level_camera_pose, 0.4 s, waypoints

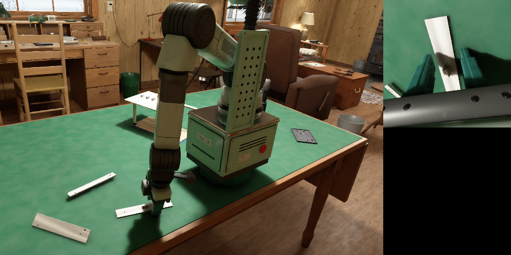R -66 608 730, -13 94 31, 35 33 -87, 42. Camera 1392, 3 42 90, 100 -8 0
R483652432487594531535533413042

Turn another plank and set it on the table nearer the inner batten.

R476643433500600500538500407042
